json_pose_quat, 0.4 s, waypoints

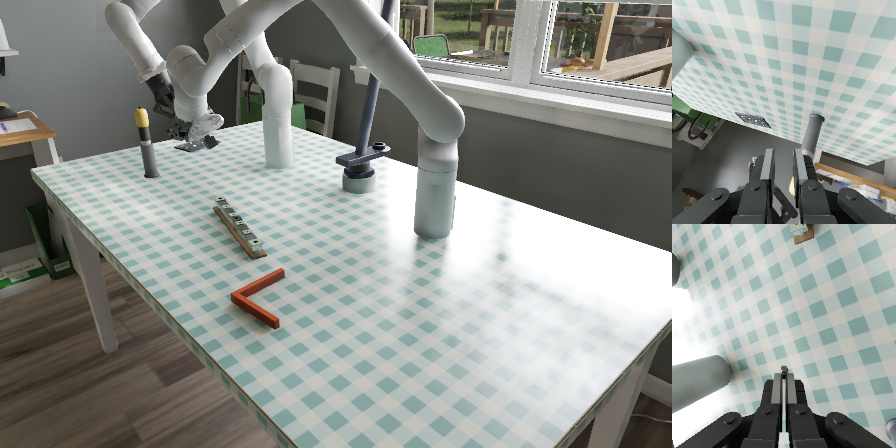R 360 -359 963, -31 33 -89, 85 -33 -42, 2. L 413 -211 962, -27 -72 -64, 94 -6 -33, 15. Camera 981 1032 1339, -59 -68 -44, -76 65 -1
{"right": {"position": [0.360, -0.359, 0.963], "rotation": [0.227, -0.816, -0.530, 0.042], "gripper": 0.002}, "left": {"position": [0.413, -0.211, 0.962], "rotation": [0.157, 0.613, 0.667, -0.394], "gripper": 0.015}}

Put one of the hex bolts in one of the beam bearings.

{"right": {"position": [0.398, -0.295, 0.949], "rotation": [0.243, -0.740, -0.627, 0.008], "gripper": 0.000}, "left": {"position": [0.410, -0.224, 0.954], "rotation": [0.148, 0.606, 0.675, -0.393]}}
